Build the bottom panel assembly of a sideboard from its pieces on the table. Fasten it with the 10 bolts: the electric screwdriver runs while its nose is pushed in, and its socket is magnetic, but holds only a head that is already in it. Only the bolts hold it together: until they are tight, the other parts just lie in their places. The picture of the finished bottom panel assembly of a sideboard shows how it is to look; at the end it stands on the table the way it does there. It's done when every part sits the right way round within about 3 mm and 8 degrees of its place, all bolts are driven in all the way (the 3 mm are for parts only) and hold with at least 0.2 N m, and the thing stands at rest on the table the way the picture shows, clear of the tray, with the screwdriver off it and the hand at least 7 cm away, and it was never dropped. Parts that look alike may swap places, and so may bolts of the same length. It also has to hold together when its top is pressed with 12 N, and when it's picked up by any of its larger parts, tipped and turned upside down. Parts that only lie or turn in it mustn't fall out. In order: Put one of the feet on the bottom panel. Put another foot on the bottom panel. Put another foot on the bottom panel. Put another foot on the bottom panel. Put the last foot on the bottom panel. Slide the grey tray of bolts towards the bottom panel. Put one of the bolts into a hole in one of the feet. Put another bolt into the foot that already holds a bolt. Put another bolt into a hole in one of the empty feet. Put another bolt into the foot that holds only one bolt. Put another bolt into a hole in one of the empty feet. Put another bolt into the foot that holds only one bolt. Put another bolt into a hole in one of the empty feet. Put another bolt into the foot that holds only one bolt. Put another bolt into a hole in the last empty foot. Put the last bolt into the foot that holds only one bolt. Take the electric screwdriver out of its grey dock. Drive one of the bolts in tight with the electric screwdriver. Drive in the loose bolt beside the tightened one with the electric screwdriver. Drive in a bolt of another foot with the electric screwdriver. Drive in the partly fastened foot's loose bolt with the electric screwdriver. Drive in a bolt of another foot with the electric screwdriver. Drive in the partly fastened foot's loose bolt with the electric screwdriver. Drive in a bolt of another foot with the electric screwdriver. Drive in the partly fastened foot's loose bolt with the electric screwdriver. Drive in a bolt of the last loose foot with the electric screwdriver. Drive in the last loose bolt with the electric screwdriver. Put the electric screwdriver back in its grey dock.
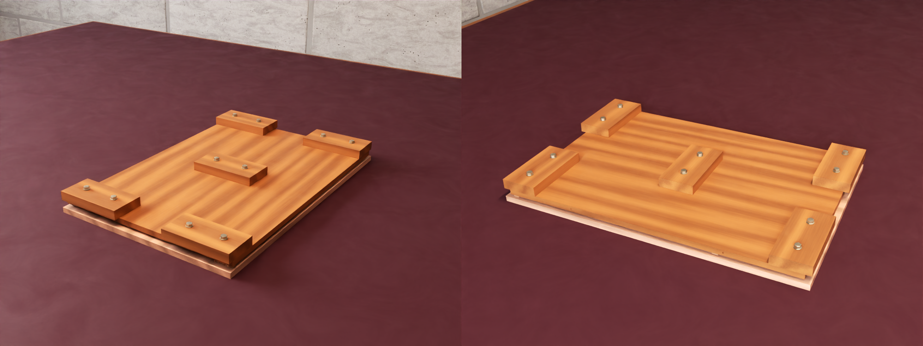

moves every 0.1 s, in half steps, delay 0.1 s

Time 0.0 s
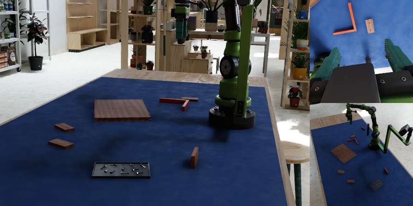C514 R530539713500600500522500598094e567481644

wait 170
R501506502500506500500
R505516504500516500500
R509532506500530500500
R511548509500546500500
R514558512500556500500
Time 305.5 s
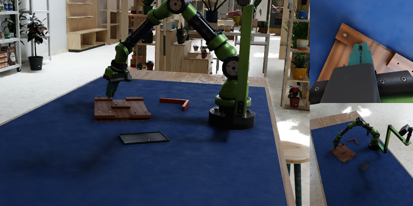C514 R454602694471592527569500572006e523502646

hold
R500502500
R503504500
R502504499
R502502499
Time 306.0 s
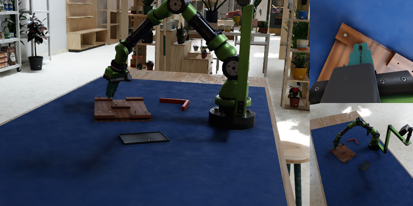C514 R454602694471592527569500573006e523502646

R500502497
hold
R499504498
R497504500
R498502501
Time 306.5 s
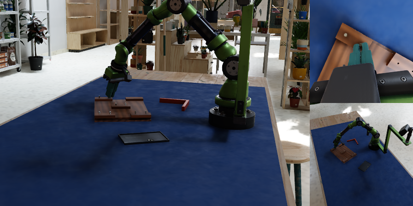C514 R454602694472592527569500572006e523502646

R500502503500500500500
hold
R500500500
hold
R500502500
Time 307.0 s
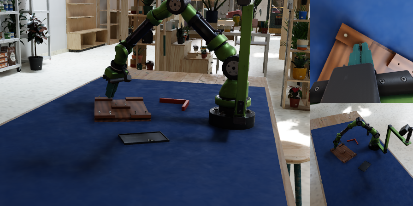C514 R454602694472592527569500572006e523502646

hold
R500502500
R500504500
hold
R500502500
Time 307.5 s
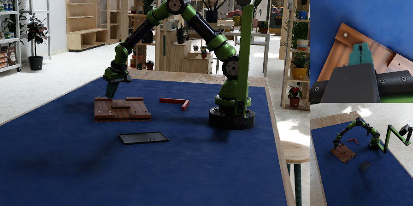C514 R454603694472592527569500572006e522503646

R500502500
R500504500
R500504500498498501500
hold
R500504500499500498500
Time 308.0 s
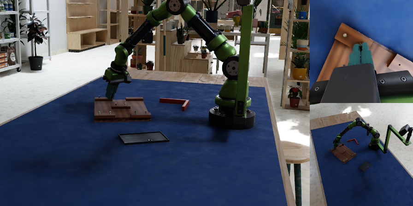C514 R454604694471592526569501573006e523503647

hold
hold
R500504497
hold
R500502497499500498500
